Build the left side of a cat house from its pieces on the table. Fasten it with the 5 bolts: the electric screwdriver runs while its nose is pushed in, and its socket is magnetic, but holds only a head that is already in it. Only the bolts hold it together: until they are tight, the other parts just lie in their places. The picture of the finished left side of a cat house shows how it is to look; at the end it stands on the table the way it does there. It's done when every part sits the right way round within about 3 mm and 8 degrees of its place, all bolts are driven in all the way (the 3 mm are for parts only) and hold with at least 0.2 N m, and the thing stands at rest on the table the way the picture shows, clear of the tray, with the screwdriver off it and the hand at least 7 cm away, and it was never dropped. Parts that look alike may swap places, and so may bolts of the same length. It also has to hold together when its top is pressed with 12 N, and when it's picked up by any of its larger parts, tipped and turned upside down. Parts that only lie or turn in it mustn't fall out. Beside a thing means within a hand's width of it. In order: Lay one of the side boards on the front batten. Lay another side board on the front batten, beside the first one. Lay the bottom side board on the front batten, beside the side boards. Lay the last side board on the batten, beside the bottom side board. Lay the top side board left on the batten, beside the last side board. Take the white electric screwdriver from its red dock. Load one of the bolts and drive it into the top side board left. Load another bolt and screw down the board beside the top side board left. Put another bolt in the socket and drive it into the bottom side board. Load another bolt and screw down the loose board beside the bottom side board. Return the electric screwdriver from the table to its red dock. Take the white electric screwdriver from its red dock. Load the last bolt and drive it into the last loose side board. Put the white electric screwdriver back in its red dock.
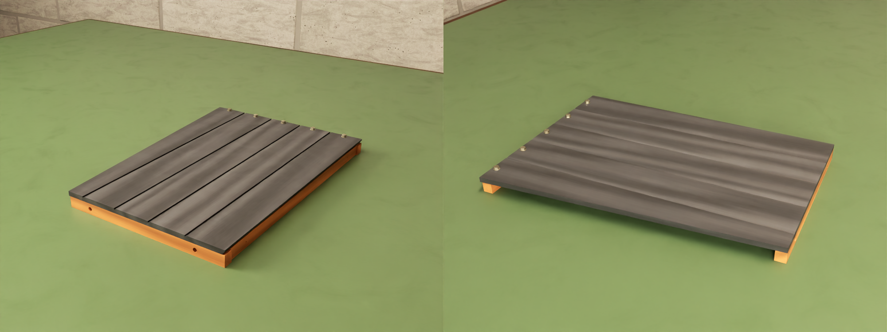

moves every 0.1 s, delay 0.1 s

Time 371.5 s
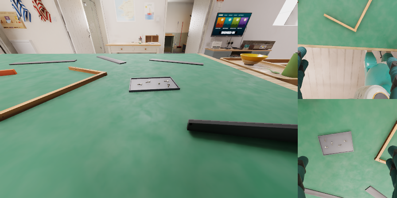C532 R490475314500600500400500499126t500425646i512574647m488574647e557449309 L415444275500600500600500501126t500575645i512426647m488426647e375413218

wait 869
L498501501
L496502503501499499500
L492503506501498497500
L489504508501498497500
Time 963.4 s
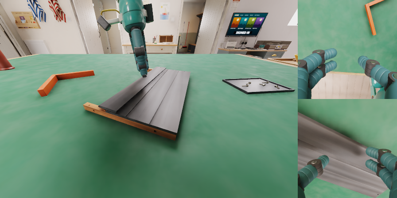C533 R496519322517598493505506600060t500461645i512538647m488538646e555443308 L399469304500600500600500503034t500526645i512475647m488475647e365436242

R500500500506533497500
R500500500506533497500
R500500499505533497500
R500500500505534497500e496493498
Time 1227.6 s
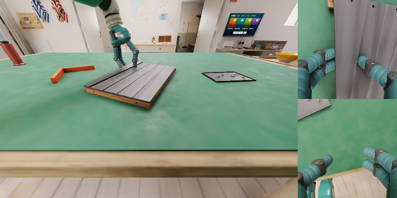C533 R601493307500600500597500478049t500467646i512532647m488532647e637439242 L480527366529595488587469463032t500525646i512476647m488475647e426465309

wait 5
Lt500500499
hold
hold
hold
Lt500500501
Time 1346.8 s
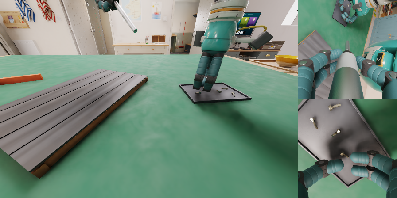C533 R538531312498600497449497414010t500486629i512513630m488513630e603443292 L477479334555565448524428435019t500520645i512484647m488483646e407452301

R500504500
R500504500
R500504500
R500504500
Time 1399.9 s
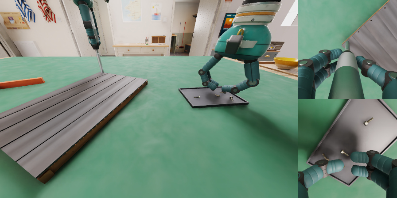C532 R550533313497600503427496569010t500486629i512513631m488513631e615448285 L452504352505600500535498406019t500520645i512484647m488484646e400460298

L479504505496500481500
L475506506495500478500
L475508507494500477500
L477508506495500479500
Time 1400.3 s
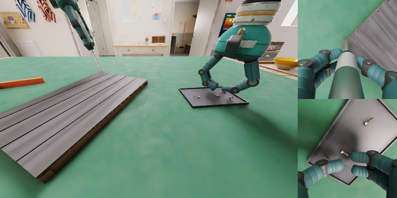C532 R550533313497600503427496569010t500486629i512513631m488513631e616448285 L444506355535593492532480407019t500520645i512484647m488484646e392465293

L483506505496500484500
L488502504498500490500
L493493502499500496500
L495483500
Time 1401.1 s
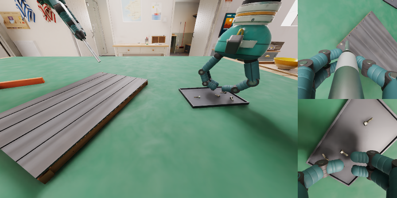C532 R550533313497600503427496569010t500486629i512513631m488513631e616448285 L443495353551584482528464411019t500520645i512484647m488484646e394464294

L543483480485500498500
L543483480485500498500
L543483481484500498500
L542485482485500498500
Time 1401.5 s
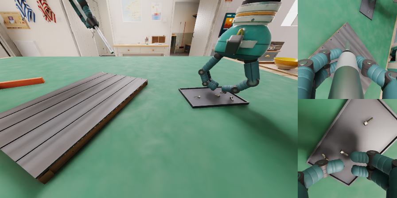C532 R550533313498600502427497569010t500486629i512513631m488513631e615448285 L462488344553576463527443422019t500520645i512484647m488484646e403464299

L536487484487500498500
L529489487489500498500
L520492491492499499500
L513495494495499499500
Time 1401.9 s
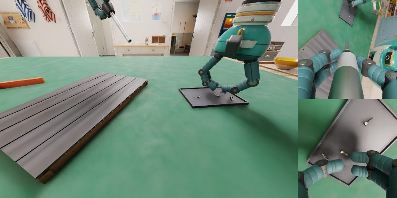C532 R550533313497600502427496569010t500486629i512513631m488513631e615448285 L475483338555568451526431433019t500520645i512484647m488484646e410464303

hold
hold
Li500523489
hold
hold
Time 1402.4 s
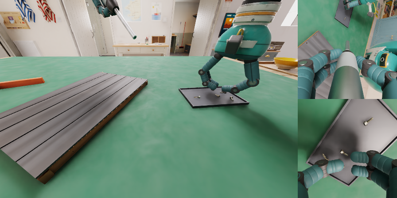C532 R550533313497600502427496569010t500486629i512513631m488513631e616448285 L476483337556567450526429434019t500520645i512484647m488484646e410465303

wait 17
R501503500500502500500
R501505500500503500500
R500505500500503500500
R500505500
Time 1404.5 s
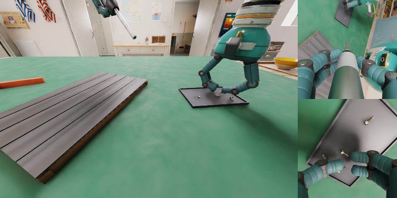C532 R550534313498600502429497571010t500486629i512513631m488513631e615449286 L476483337556567450526429434019t500520645i512484647m488484646e410465303

R500505500501501500500
R500504500
R500504499
R501504500
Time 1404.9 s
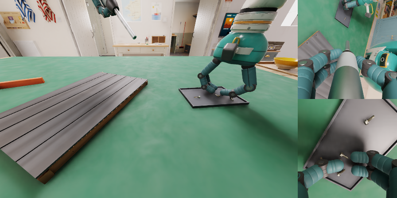C532 R550536314498600503430496572010t500486629i512513631m488513631e615449286 L476483337556567450526429434019t500520645i512484647m488484646e410465303

R500500500
hold
R500500500
hold
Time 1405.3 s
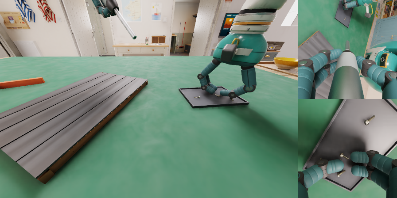C532 R550536314498600503430496572010t500486629i512513631m488513631e615450286 L476483337556567450526429434019t500520645i512484647m488484646e410465303

hold
hold
hold
hold
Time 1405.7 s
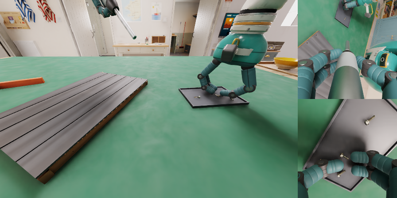C532 R550536313498600503430496572010t500486629i512513631m488513631e615450286 L476483337556567450526429434019t500520645i512484647m488484646e410465303

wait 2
Rt500506500i500495500m500495500
R501502500
Ri500494500m500495500
Rt500504500i500494500m500495500
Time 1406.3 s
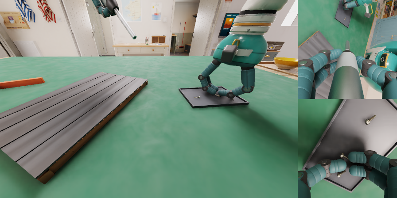C532 R550537313498600503430496572000t500491629i512508631m488509631e616450286 L476483337556567450526429434019t500520645i512484647m488484646e410465303

Rt500503500m500495500
Rt500500499i500499499m500499499
Rt500502498i500498498m500498498
Ri500498498
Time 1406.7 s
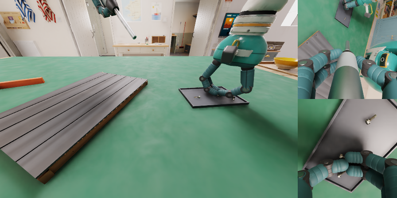C532 R550537313498600503430496572000t500493629i512505630m488505630e615450286 L476483337556567450526429434019t500520645i512484647m488484646e410465303

hold
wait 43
Ri500499500
hold
Rm500499500
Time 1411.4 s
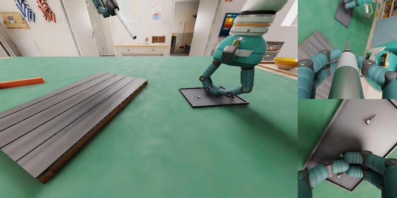C532 R550537313498600503430496572000t500494628i512504630m488505629e615450286 L476483337556567450526429434019t500520645i512484647m488484646e410465303

hold
Rt500502499
hold
Ri500498499
hold
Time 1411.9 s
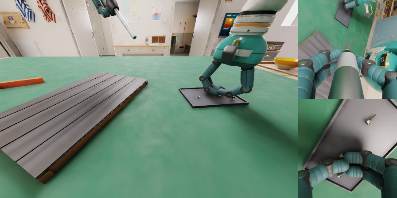C532 R550537313498600503430496572000t500494628i512504630m488504630e615450286 L476483337556567450526429434019t500520645i512484647m488484646e410465303

hold
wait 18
L500500499
R500494500 L503503495504498499500
R500487500499501500500 L507507489509497498500
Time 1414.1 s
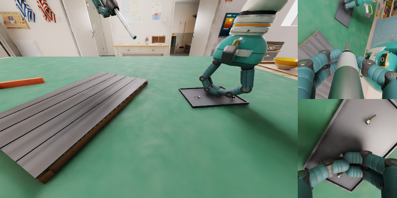C532 R550537313498600503430496572000t500494628i512504630m488504630e616449286 L477483337556567451526430434019t500520645i512484647m488484646e408466302

R497485499498505502500 L511514480514495496500
R494486500496510505500 L516519473518493495500
R491489501493517508500 L519524468522491494500
R487493502491522510500 L522526466523491493500
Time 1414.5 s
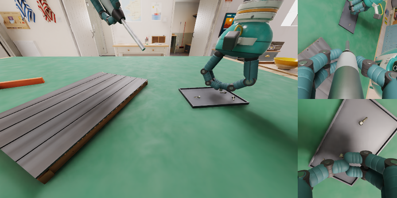C532 R548531313493600499439496579000t500494628i512504630m488504630e617448284 L482490328563573472529445421019t500520645i512484647m488484646e393472292

R484496502488526511500 L522525472518493494500t500473487
R483498502487527511500m500498499 L521522481511496496500
R483499502485527510500t500503499i500497499e499504502 L518518491505498498500
R483500502484526510500t500503498 L514514496
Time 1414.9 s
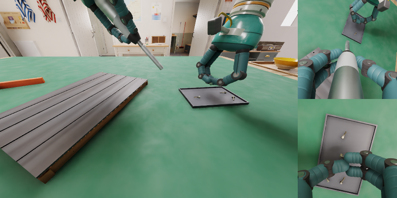C532 R541529314474596488473505596000t500494628i512504630m488504629e617450285 L492501318570572495533462413019t500520645i512484647m488484646e388478287

R483500503483525509500t500504498m500497499 L507507499
R484502503482525508500i500497498 L502504499500500500500
R484501503481524507500
R485502501479523506500
